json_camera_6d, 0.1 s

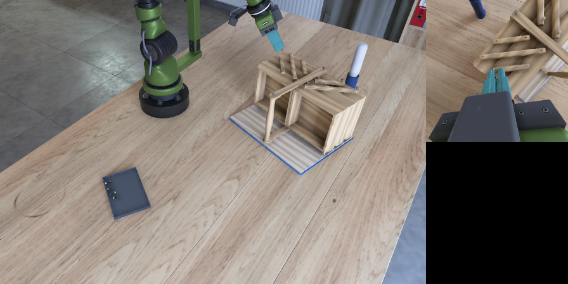R 199 -296 1102, 50 62 60, 0 70 -72, 6. Camera 1533, 1 -72 -69
{"arm": {"position": [0.199, -0.296, 1.102], "rotation": [0.868, -0.355, -0.346, -0.001, 0.696, -0.718], "gripper": 0.006}}

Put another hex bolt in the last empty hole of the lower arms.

{"arm": {"position": [0.199, -0.292, 1.109], "rotation": [0.864, -0.363, -0.349, 0.002, 0.695, -0.719], "gripper": 0.000}}
